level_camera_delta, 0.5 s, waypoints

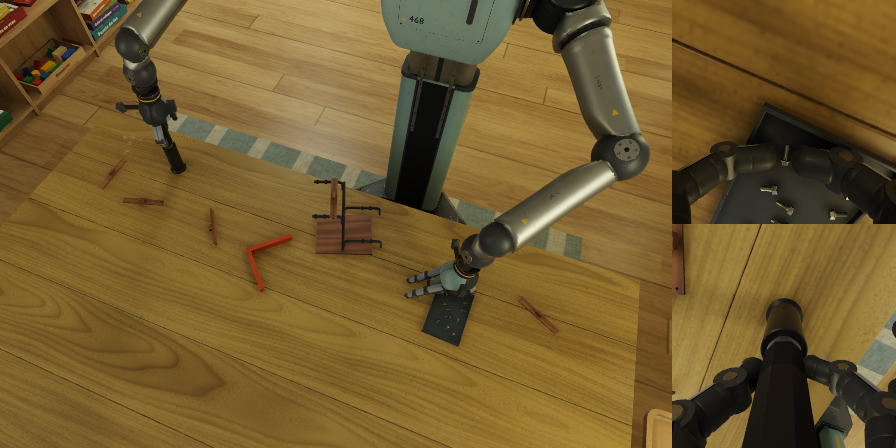R -490 1003 929, -4 100 -1, -14 0 99, 22, tips 0 -21 144, 23 77 145, 0 18 145, -23 81 144. L 291 1139 504, -12 99 1, 99 12 -7, 9, tips 0 14 128, 23 -95 135, 0 -13 131, -23 -103 129. Base. Camera 1143, 0 85 53, 100 0 0

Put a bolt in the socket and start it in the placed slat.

R500505502501500500485t500520492i500501500m500470486r500500500 L500506500500500500494t500498499i500496496m500505497r500504503 B500500500
